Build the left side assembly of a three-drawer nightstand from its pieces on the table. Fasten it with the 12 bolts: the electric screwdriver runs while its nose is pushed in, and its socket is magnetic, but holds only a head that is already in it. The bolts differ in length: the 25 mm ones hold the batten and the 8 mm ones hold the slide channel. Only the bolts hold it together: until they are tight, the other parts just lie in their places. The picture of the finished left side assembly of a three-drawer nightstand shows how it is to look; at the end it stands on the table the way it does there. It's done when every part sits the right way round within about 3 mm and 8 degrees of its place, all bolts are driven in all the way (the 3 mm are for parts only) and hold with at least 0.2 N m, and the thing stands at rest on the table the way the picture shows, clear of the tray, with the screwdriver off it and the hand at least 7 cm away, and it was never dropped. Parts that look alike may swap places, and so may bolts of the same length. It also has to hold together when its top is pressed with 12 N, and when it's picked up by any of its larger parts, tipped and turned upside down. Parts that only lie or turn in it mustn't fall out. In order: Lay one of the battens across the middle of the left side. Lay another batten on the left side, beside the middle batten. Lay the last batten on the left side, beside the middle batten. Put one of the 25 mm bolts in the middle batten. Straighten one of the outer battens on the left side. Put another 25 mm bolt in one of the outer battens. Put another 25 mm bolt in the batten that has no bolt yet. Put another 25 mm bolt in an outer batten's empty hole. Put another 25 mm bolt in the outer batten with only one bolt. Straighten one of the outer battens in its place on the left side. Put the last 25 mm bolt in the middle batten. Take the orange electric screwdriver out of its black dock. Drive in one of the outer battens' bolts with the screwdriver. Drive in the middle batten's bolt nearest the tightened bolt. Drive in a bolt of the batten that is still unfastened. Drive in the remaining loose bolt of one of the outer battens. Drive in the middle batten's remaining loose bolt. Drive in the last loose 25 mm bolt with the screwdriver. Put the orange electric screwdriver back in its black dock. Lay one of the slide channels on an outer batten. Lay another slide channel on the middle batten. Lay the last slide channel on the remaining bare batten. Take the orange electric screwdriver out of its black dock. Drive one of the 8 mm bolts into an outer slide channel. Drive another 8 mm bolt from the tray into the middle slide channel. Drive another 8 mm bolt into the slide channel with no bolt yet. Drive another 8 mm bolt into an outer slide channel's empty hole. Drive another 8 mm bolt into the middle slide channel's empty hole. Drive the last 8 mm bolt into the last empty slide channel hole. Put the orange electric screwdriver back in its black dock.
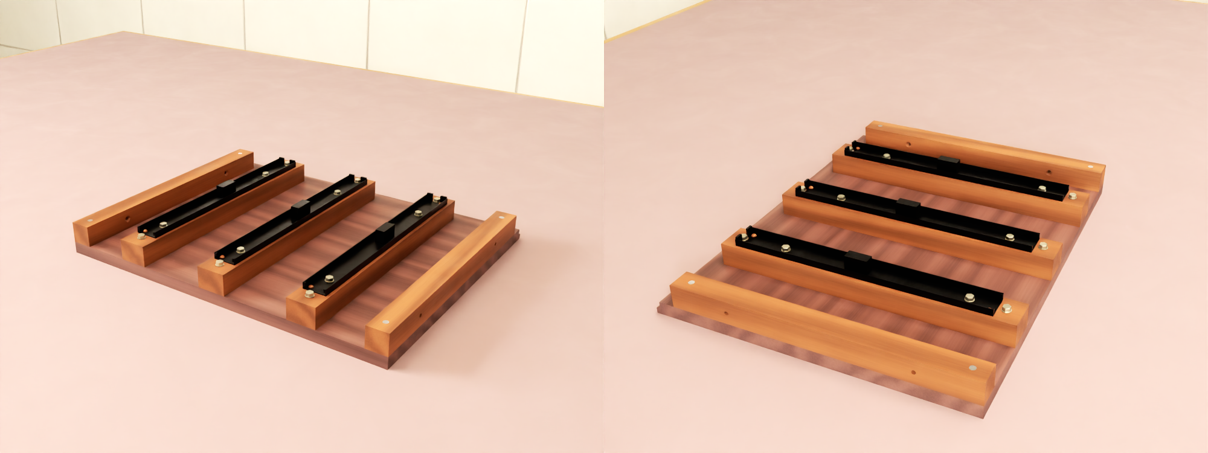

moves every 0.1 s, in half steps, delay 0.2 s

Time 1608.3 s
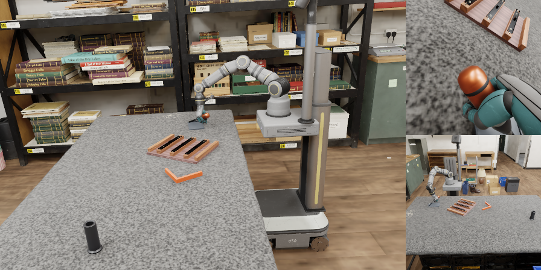C522 R491679764539590518445538426000t513533602i517538604m504534601e554592770

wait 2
Re492492481
hold
R498496502504500498500
R500496502509496491500
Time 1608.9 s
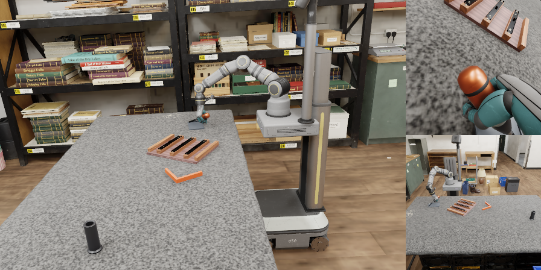C522 R491679764538591518444538426000t513533602i517538604m504534601e554592770

R502496504516490484500
R503496506520488480500
R503496506524486479500
R503496506524486479500
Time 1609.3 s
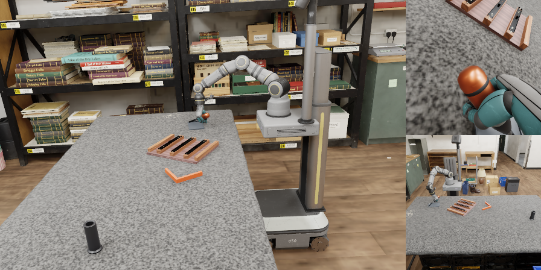C522 R491679765541589522447543426000t513533602i517538604m504534601e552591766

R503494506524486477500
R503494506524486477500
R501494506524486477500
R501494506524484477500
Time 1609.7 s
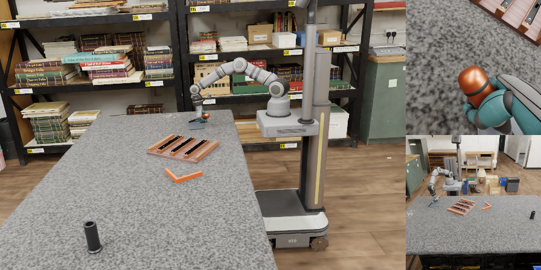C522 R492678766549580536459557429000t513533602i517538604m504534601e548594761

R500494504524484479500
R501494506524484479500i498478487
R503494506524486479500
R501492506524486477500i498478487
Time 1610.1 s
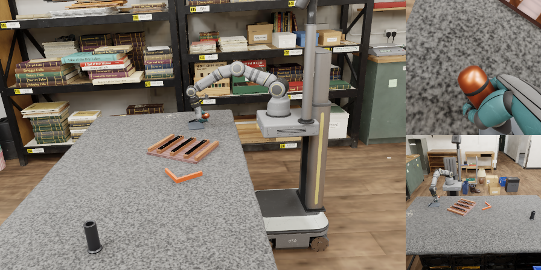C522 R492677767554568549472570434000t513533602i517538604m504534601e543598756

R500492504524486477500
R500492504524484477500t505518493
R500494504522486481500
hold
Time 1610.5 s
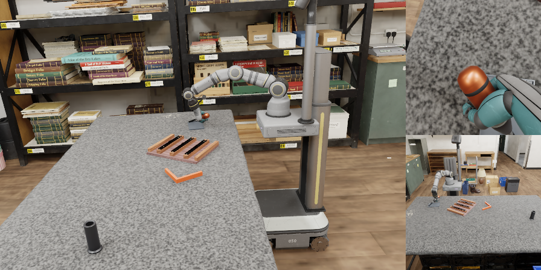C522 R492676769558554561486580442000t513534602i517540605m504534601e540603751

hold
R500496502504498498500
R500498500
hold
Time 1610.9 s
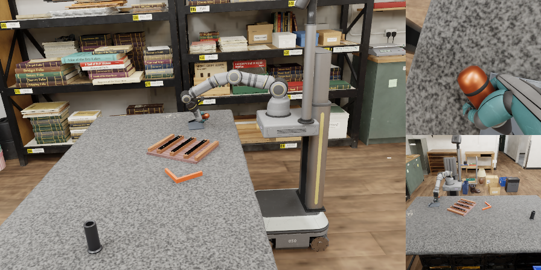C522 R492676769558543569496586449000t513533602i517540604m504534601e538607747

hold
hold
hold
Re497498488
R500498500498502502500
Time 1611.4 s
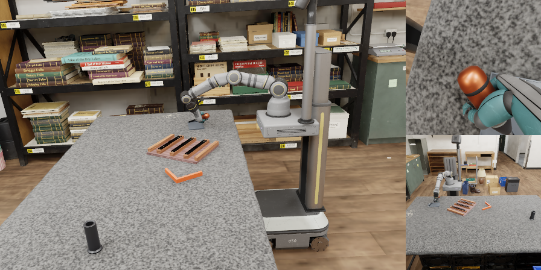C522 R492676769558542570497587450000t513533602i517540604m504534601e537607747

R498498500491504509500
R500500500484508514500
R500502498478512519500
R500504496476514521500
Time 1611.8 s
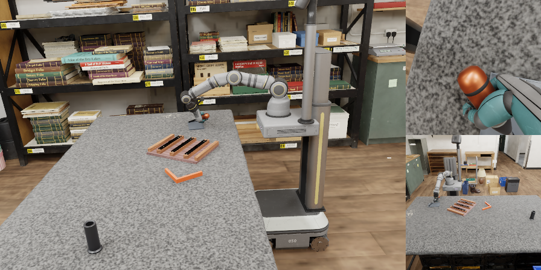C522 R492676769558543569496586449000t513533602i517539604m504534601e537607746

R498502496476514523500
R498502496476514523500
R498502496474516523500
R498502496474516523500
